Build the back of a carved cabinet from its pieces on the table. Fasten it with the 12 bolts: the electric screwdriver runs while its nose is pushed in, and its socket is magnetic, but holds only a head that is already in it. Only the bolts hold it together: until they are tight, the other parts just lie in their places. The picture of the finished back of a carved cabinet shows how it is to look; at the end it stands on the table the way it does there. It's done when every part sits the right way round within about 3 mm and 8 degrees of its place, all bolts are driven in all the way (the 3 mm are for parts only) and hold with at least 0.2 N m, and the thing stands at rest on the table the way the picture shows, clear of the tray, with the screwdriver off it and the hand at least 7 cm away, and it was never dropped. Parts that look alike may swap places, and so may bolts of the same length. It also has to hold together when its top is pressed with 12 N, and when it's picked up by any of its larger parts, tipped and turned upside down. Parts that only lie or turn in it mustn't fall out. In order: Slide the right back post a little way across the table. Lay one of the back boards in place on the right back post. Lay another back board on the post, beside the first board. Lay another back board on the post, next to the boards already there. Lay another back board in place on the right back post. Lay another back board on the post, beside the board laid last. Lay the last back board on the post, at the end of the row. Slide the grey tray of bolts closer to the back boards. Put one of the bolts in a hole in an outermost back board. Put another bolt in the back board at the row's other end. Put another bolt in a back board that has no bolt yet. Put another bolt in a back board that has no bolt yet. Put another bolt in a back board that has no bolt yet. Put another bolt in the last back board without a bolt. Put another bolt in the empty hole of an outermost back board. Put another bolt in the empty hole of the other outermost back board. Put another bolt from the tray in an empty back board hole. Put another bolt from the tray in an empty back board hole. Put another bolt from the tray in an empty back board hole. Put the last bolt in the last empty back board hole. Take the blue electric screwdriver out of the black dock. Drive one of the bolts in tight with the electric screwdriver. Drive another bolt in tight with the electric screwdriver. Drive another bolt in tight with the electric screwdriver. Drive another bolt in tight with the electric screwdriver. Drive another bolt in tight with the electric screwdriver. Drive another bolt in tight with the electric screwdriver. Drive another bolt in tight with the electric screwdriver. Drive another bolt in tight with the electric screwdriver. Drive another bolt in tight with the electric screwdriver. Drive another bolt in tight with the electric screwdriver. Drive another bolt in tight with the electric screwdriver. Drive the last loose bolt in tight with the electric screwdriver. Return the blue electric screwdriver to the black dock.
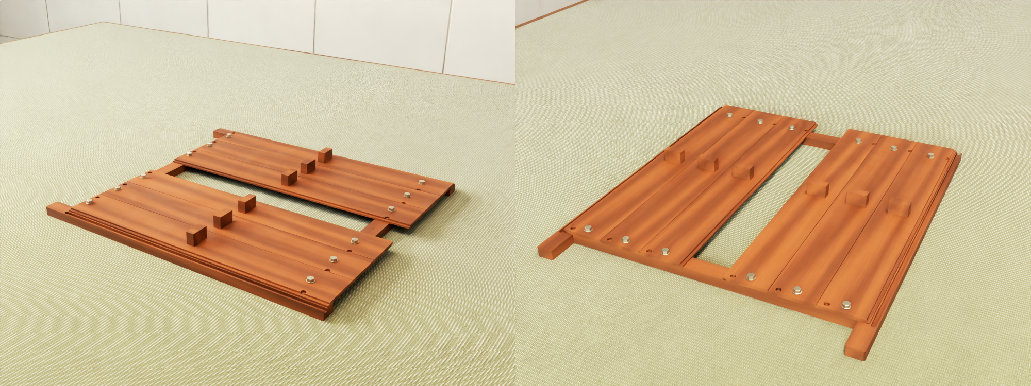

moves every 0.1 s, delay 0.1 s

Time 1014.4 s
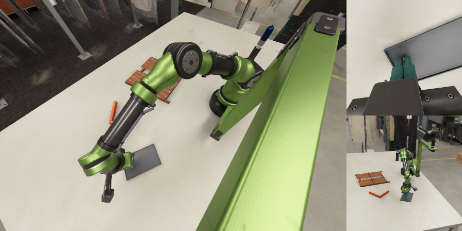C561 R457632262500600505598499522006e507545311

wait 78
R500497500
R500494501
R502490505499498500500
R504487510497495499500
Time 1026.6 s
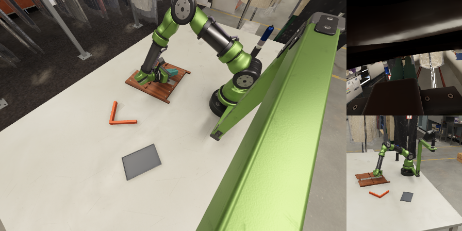C561 R507621390574534558438500579006e511540366

R500500500
hold
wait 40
R501500498
R502501497
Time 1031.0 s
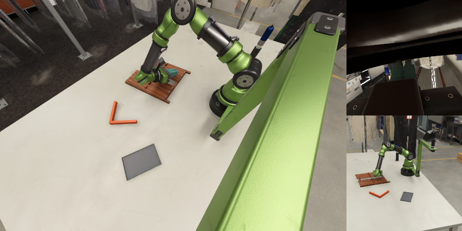C561 R507622390574534558438500579006e511540366

R503501495
R504501495
R504501495
R504502495
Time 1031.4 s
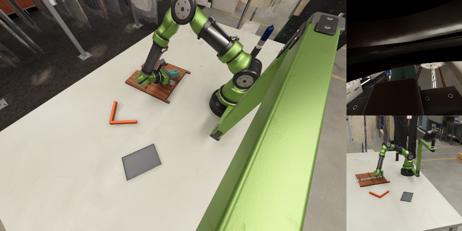C561 R508622388574534558438500579006e511540366

R504502495
R504502494
R503502494
R503502495
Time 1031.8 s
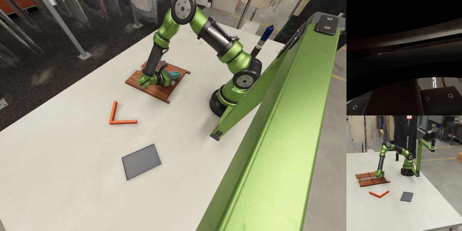C561 R510623386574534558438500579006e511540366

R504501495
R504501495
R503502496
R502502497
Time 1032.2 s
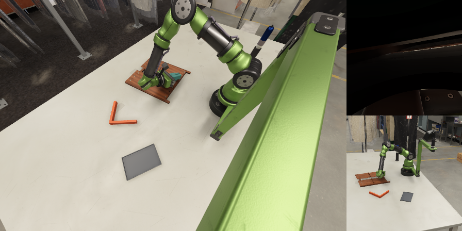C561 R511623384574534558438500579006e511540365

R501502499
R500503500
hold
R500502500
